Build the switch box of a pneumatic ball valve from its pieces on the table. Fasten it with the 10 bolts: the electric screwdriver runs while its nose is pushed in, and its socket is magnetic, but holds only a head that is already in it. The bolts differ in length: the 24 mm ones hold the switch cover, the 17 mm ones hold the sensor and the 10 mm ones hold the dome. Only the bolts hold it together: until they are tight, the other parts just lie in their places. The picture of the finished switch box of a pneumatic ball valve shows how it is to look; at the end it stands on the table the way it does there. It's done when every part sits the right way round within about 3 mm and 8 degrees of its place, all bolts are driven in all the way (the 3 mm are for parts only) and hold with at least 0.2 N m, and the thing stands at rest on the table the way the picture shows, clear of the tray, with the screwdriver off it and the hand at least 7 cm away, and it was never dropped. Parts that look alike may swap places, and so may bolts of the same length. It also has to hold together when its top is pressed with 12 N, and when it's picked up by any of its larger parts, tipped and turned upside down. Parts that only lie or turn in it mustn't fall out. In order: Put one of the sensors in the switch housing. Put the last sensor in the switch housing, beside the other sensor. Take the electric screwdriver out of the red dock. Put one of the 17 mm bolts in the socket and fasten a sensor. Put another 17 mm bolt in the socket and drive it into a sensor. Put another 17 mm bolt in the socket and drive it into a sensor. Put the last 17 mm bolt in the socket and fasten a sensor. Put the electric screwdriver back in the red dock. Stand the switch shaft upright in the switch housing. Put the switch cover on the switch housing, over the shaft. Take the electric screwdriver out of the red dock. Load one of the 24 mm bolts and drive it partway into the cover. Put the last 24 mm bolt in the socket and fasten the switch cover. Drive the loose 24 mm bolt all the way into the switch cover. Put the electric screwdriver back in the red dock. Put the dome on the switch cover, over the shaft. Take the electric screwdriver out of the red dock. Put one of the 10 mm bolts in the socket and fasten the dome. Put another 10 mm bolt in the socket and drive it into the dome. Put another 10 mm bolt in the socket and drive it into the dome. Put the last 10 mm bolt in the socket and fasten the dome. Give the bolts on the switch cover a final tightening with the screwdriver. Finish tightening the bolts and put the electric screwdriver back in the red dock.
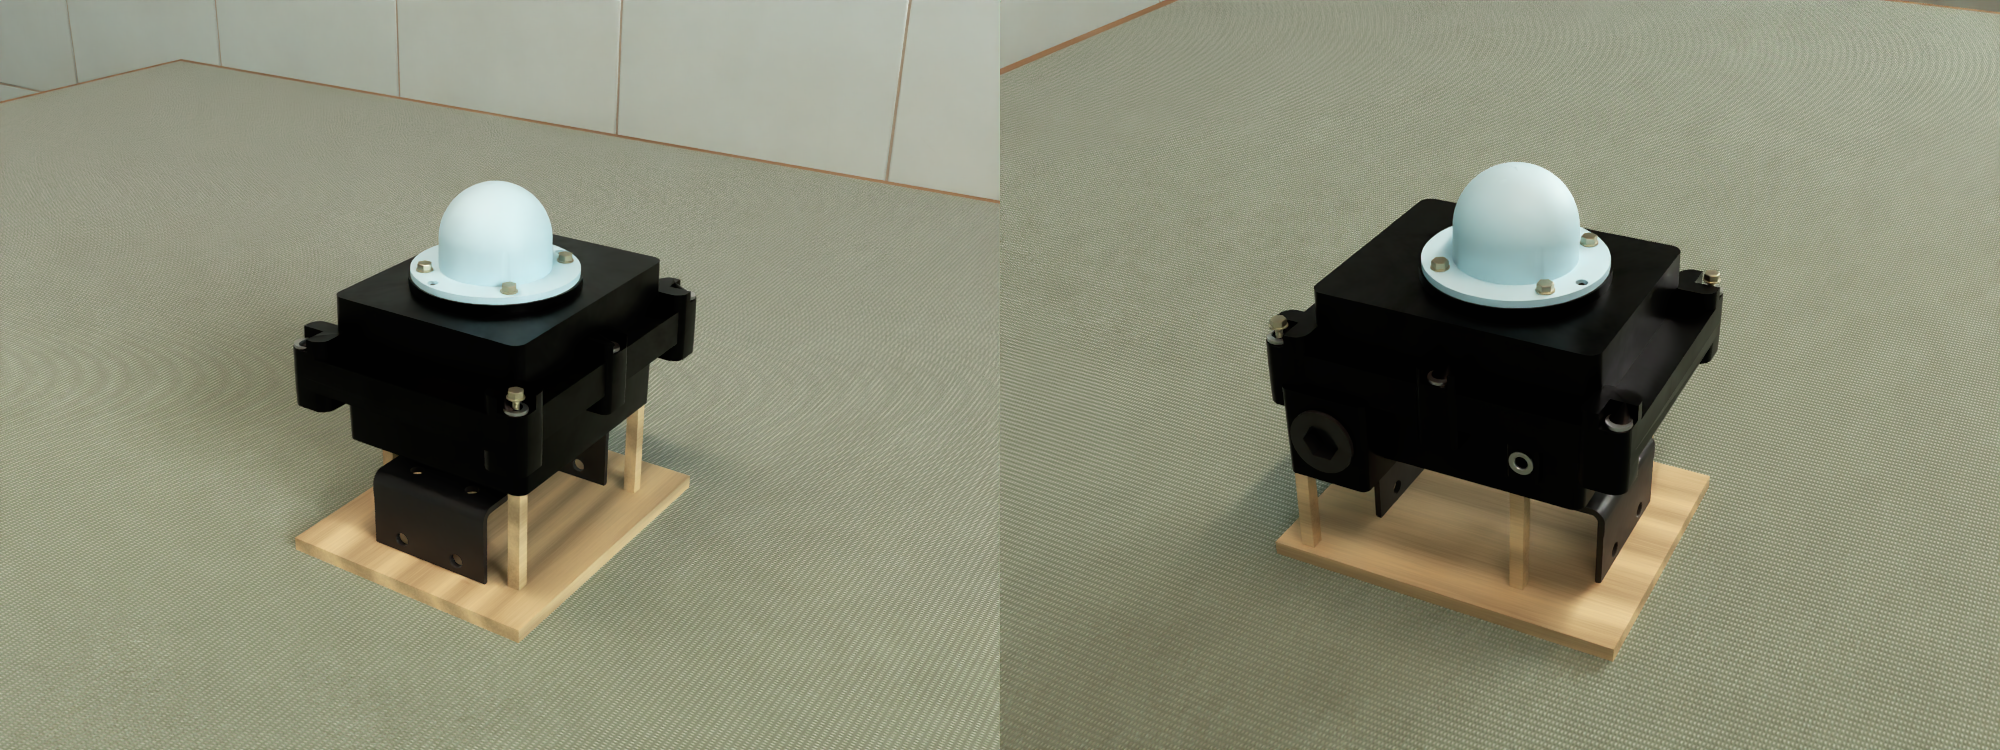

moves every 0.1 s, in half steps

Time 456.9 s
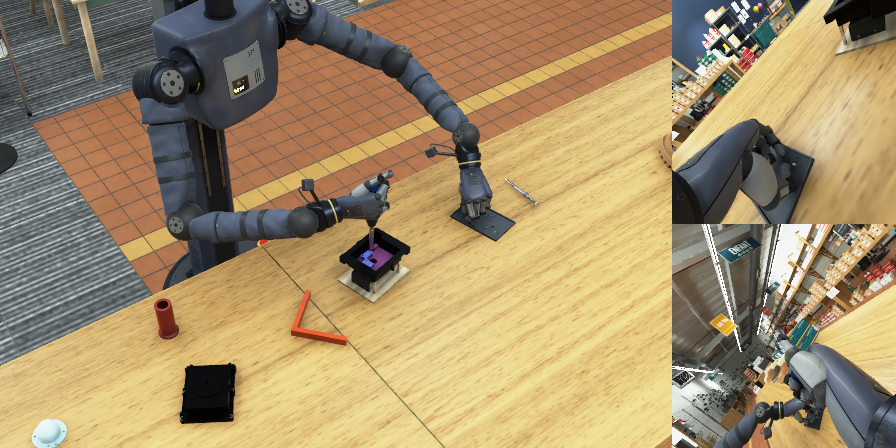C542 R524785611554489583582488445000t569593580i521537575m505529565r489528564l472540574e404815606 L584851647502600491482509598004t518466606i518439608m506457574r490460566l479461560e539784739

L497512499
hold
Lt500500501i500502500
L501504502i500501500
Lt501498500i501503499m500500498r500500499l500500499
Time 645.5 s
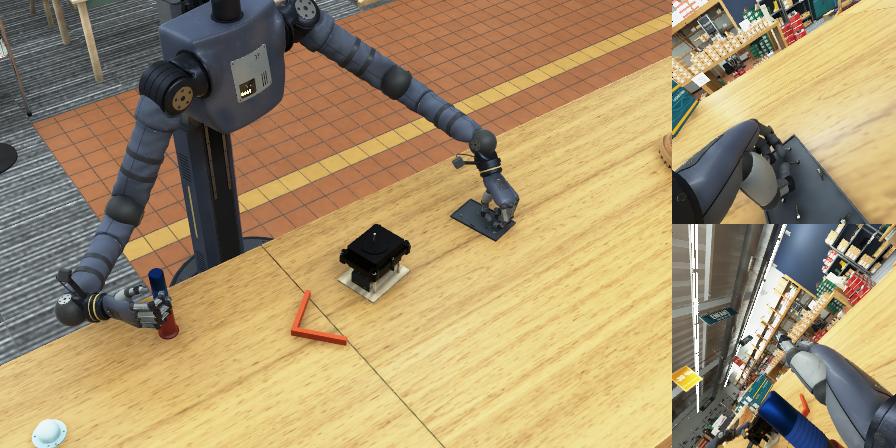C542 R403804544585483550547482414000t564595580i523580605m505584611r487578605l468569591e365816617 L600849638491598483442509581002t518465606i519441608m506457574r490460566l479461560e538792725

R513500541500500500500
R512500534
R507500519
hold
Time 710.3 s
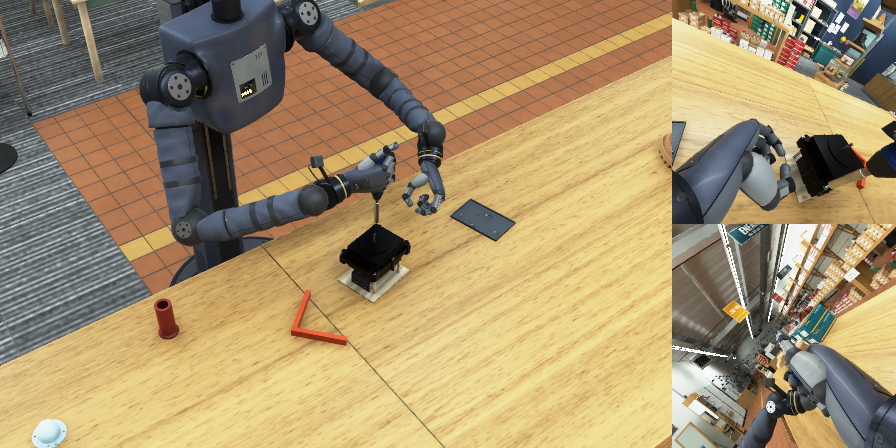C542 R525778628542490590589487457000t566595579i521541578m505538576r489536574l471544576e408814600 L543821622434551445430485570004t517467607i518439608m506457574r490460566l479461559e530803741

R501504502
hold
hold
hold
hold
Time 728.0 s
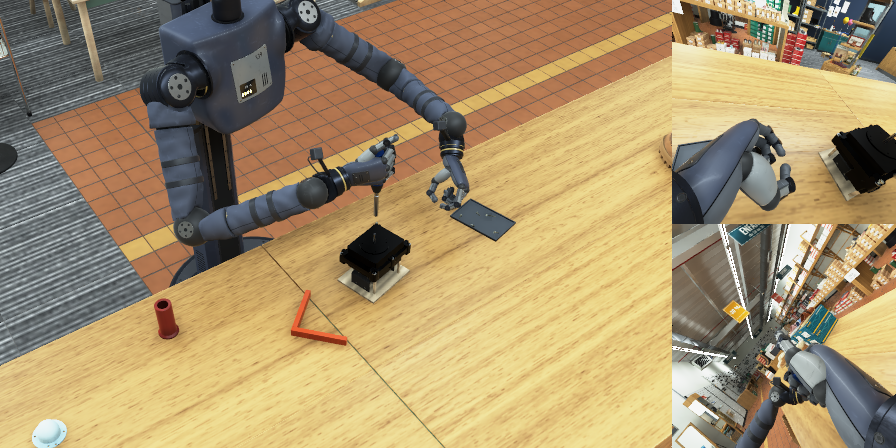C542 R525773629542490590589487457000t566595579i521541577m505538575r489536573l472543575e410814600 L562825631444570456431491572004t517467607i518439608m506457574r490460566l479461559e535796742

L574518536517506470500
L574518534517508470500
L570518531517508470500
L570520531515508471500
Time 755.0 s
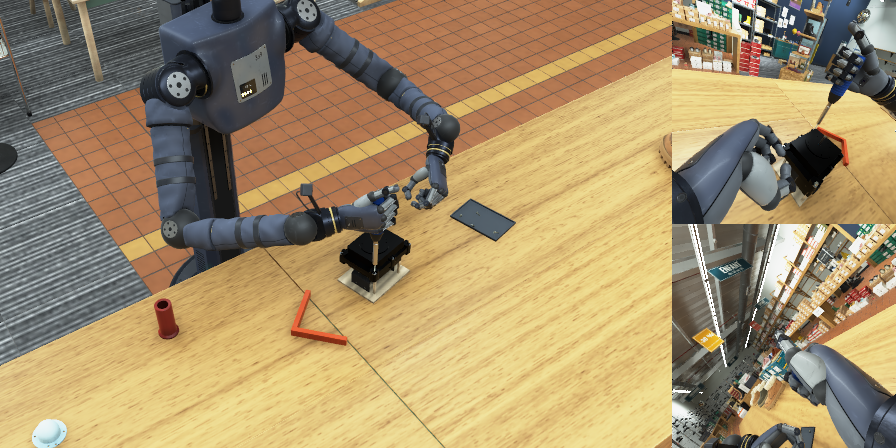C542 R527773585566490574573487433000t566595579i521540577m505537575r488535573l472543575e405806590 L540812617429561465455500590004t518467607i518439608m506457574r490460566l479461560e535797730

hold
hold
R500498500
hold
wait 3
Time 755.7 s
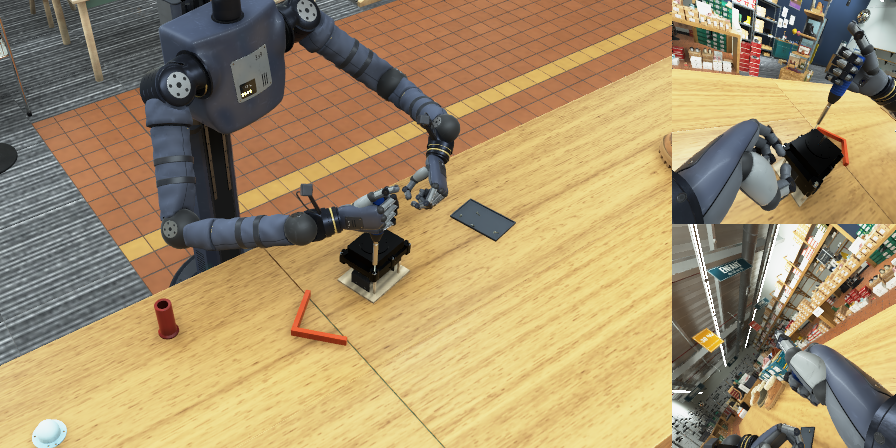C542 R527773585566490574573487433000t566595579i521540577m505537575r488535573l472543575e405806590 L540812617429561465455500590004t518467607i518439608m506457574r490460566l479461560e535797730

hold
hold
hold
hold
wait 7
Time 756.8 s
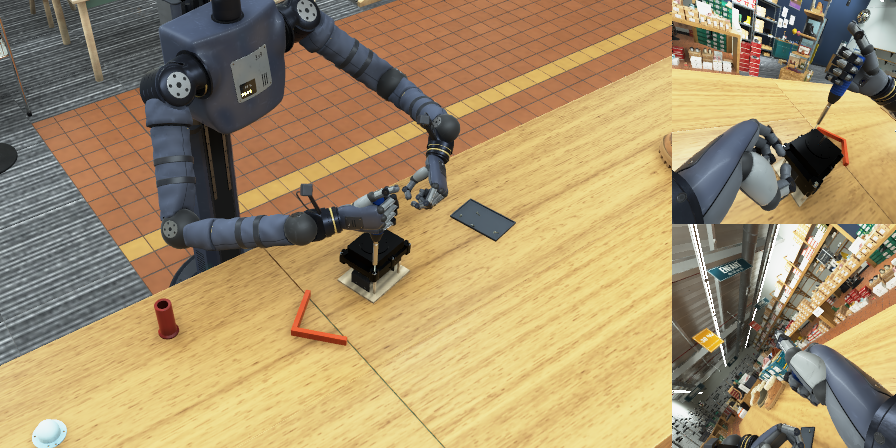C542 R527773585566490574573487433000t566595579i521540577m505537575r488535573l472543575e405806590 L540812617429561465455500590004t518467607i518439608m506457574r490460566l479461560e535797730

hold
R499500498
R497504499
R497504499
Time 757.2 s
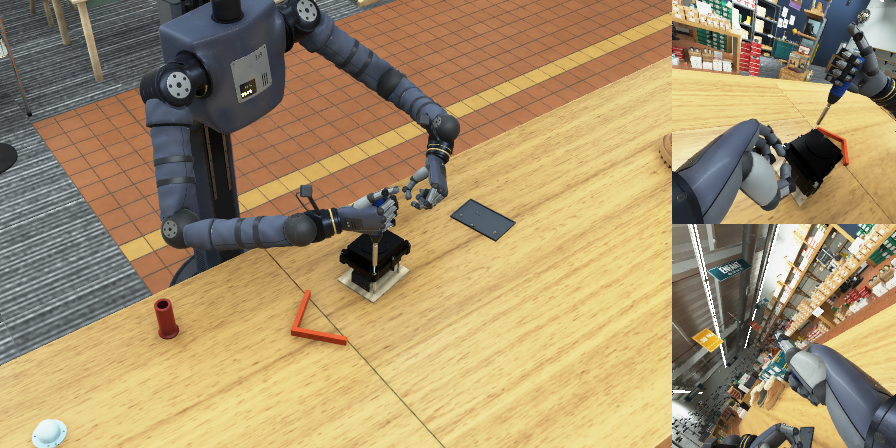C542 R527774585566490574573488433000t566595579i521540577m505537575r488535573l472543575e405806590 L540812617429561465455500590004t518467607i518439608m506457574r490460566l479461560e535797730

hold
hold
hold
hold
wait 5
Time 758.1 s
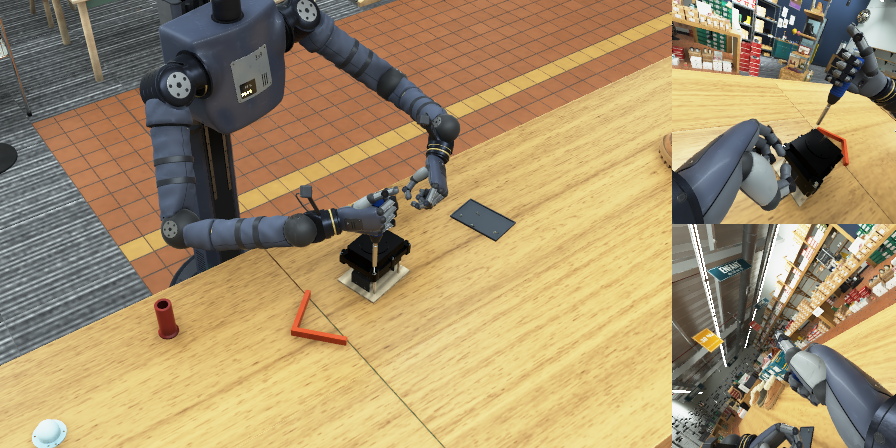C542 R527774585566490574573487433000t566595579i521540577m505537575r488535573l472543575e405806590 L540812617429561465455500590004t518467607i518439608m506457574r490460566l479461560e535797730

hold
hold
hold
hold
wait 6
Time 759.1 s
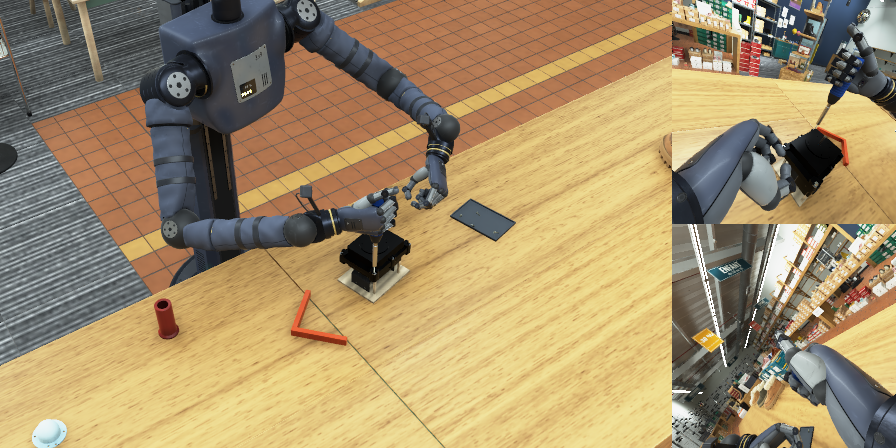C542 R527774585566490574573487433000t566595579i521540577m505537575r488535573l472543575e405806590 L540812617429561465455500590004t518467607i518439608m506457574r490460566l479461560e535797730

R500502500
R500508500
R501512502
R499512503
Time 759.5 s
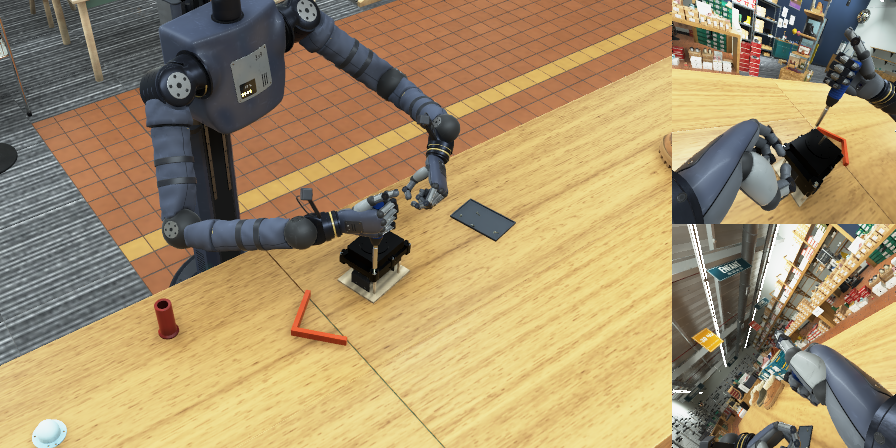C542 R527776585566490574573487433000t566595579i521540577m505537575r488535573l472543575e405807591 L540812617429561465455500590004t518467607i518439608m506457574r490460566l479461560e535797730

R498512501
R498508501e498500501
R500504500
R500502500
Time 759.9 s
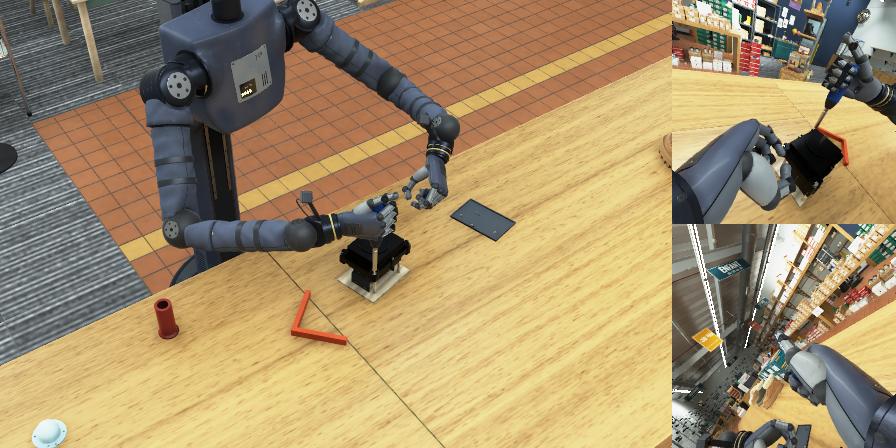C542 R527778585566490574573487433000t566595579i521540577m505537575r488535573l472543575e405808592 L540812617429561465455500590004t518467607i518439608m506457574r490460566l479461560e535797730

hold
hold
hold
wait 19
R500506500
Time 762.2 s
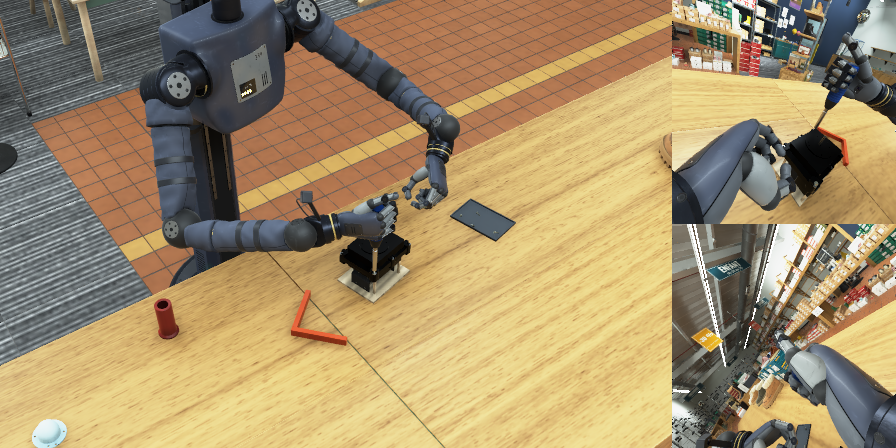C542 R527778585566490574573488433000t566595579i521540577m505537575r488535573l472543575e405808592 L540812617429561465455500590004t518467607i518439608m506457574r490460566l479461560e535797730

R501512502
R502516504
R504516503
R503514501
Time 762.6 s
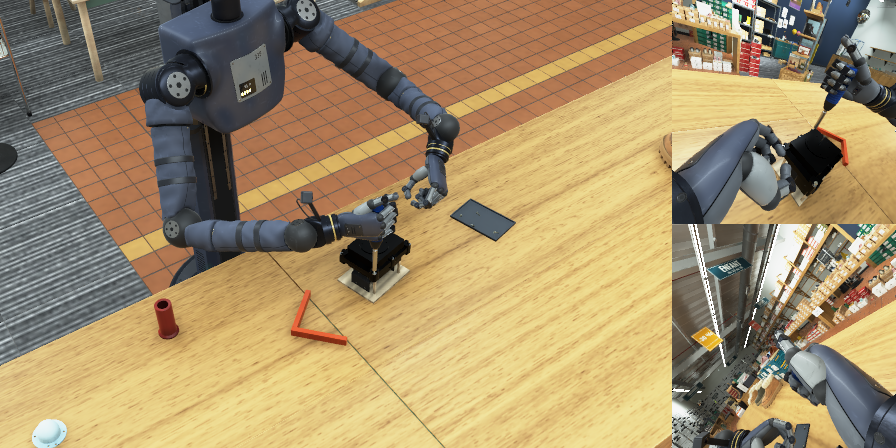C542 R527779585567491574573487433000t566595579i521540577m505537575r488535573l472543575e406809593 L540811618429561465455501590004t518467607i518439608m506457574r490460566l479461560e535797730

R503514501
R503516501
hold
R502516499
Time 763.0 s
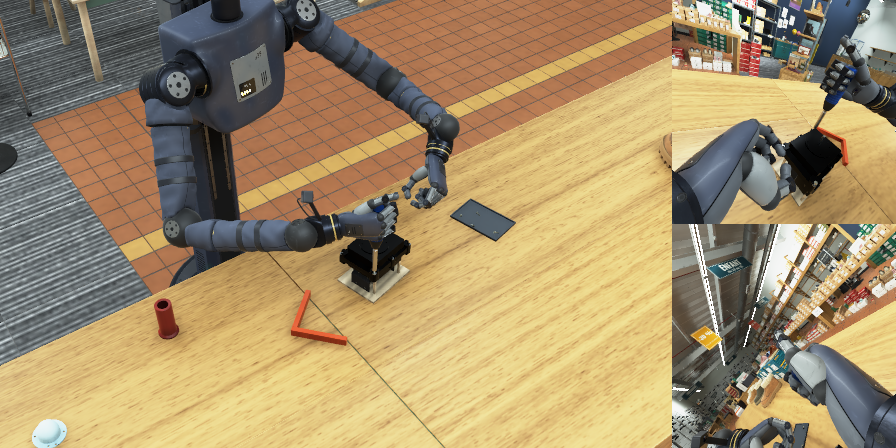C542 R527780586567492574573487433000t566595579i521540577m505537575r489535573l472543575e406808593 L540811618429561465455501590004t518467607i518439608m506457574r490460566l479461560e535797730

hold
Rr500501494
hold
Re517528536
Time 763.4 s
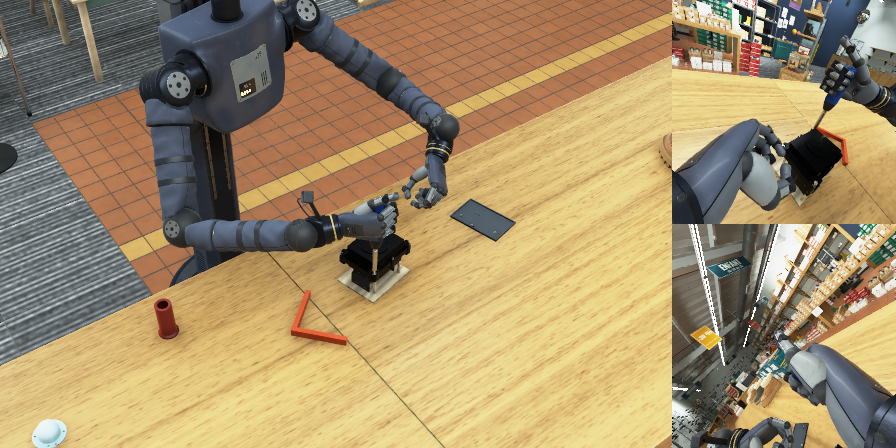C542 R527780586567492574573487433000t566595579i521540577m505537575r489535573l472543575e406808593 L540811618429561465455501590004t518467607i518439608m506457574r490460566l479461560e535797730

hold
R502516499
L501500497
R499518498
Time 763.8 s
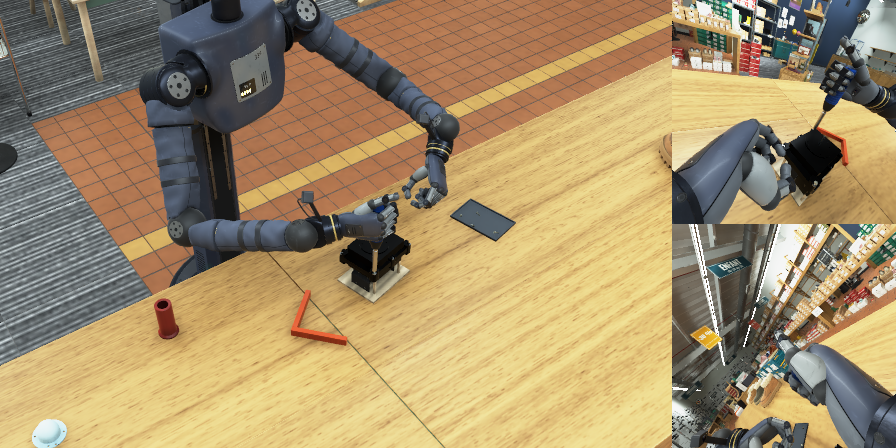C542 R527780586567492574573487433000t567594579i521540577m505537575r489535573l472543575e407811596 L540811618429561465455501590004t518467607i518439608m506457574r490460566l479461560e535797730

hold
hold
hold
hold
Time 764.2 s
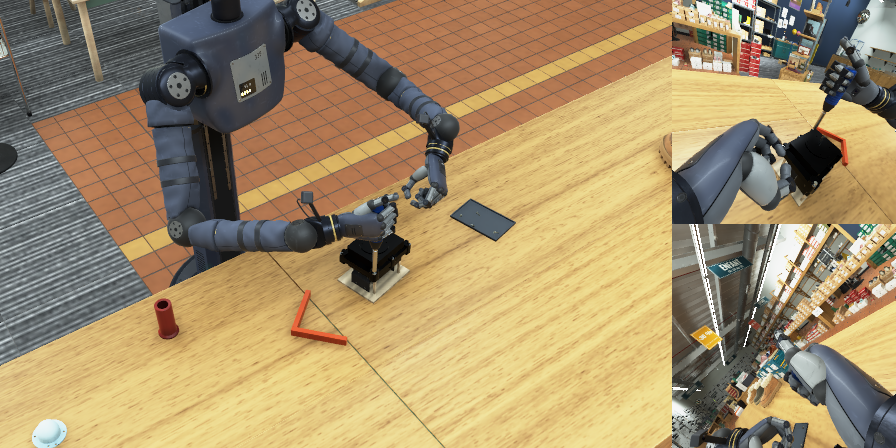C542 R527780586566492574573486433000t567594579i521540577m505537575r489535573l472543575e407811596 L540811618430561465455501590004t518467607i518439608m506457574r490460566l479461560e535797730

L501502497
hold
hold
hold
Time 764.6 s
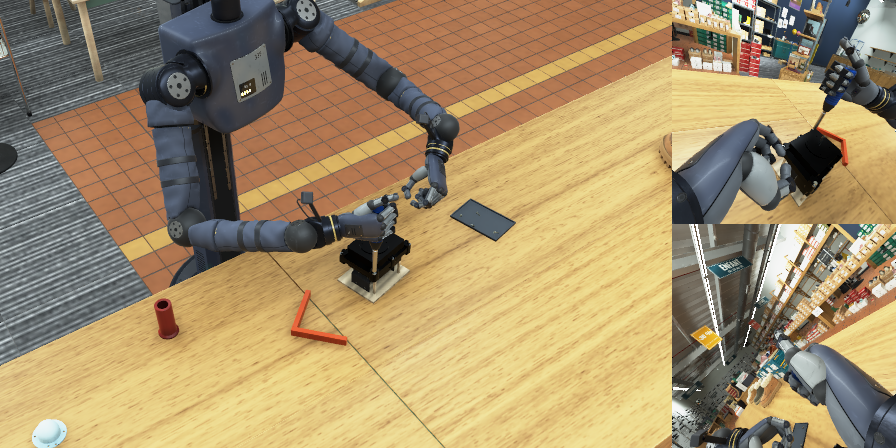C542 R527780586566492574573486433000t567594579i521540577m505537575r489535573l472543575e407811596 L540811618430561465455501590004t518467607i518439608m506457574r490460566l479461560e535797730

R502516499
hold
R502516499
hold
